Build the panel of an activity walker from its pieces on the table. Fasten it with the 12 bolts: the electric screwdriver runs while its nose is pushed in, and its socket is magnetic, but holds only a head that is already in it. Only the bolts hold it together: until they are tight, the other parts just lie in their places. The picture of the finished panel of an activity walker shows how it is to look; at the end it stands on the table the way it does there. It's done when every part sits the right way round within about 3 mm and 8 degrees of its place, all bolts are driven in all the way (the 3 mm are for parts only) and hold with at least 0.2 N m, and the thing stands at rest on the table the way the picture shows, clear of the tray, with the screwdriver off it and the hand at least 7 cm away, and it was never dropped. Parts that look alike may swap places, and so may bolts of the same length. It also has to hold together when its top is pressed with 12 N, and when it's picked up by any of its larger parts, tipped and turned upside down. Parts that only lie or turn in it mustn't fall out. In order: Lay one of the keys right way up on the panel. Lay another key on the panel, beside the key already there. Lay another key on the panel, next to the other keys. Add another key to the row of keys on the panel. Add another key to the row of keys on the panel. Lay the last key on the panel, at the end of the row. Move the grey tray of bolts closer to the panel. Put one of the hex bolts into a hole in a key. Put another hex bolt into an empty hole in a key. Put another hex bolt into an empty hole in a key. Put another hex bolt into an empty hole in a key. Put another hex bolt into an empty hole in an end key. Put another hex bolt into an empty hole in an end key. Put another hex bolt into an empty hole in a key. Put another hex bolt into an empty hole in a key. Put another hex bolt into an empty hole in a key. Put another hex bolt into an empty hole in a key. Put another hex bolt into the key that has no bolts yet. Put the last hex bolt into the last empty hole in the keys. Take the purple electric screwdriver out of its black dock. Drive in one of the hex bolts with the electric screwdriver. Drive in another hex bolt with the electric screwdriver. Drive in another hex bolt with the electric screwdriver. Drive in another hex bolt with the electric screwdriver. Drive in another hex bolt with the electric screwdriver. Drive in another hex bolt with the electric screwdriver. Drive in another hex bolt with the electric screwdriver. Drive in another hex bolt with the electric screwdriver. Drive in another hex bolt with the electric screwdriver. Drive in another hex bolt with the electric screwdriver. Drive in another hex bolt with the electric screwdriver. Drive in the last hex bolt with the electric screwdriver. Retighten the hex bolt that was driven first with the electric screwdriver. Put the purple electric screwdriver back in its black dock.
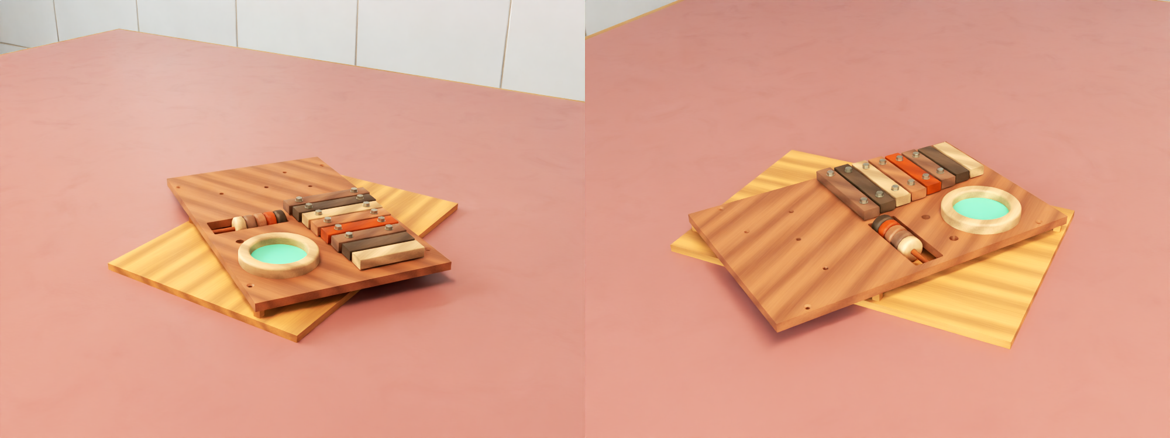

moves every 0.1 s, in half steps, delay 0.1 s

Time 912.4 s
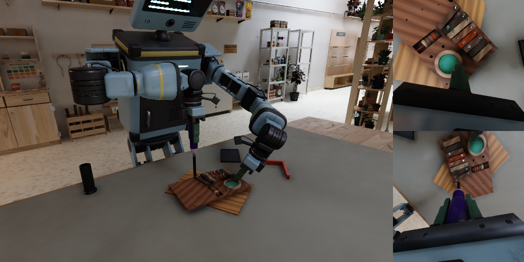C518 R495569439500600500539500408034e429512400 L534607433453585524545500589000e563544496

hold
hold
hold
hold
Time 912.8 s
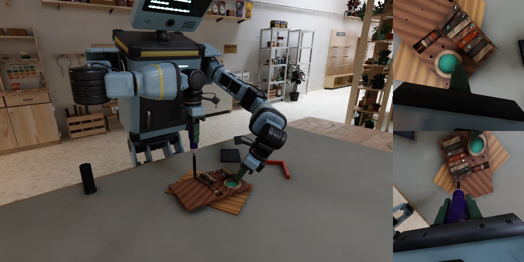C518 R495569439500600500539500408034e429512400 L534607433453585524545500589000e563544496

hold
hold
hold
hold
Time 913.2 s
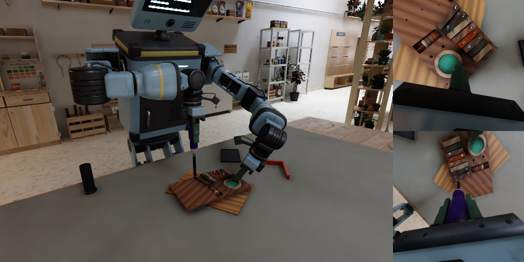C518 R495569439500600500539500408034e429512400 L534607433453585524545500589000e563544496

hold
hold
hold
hold
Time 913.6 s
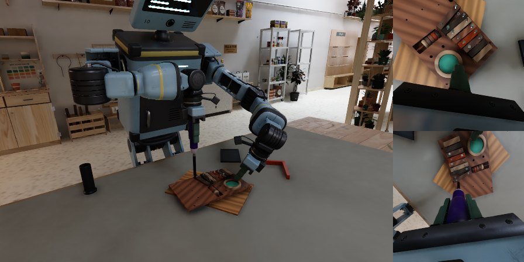C518 R495569439500600500539500408034e429512400 L534607433453585524545500589000e563544496

hold
hold
hold
hold
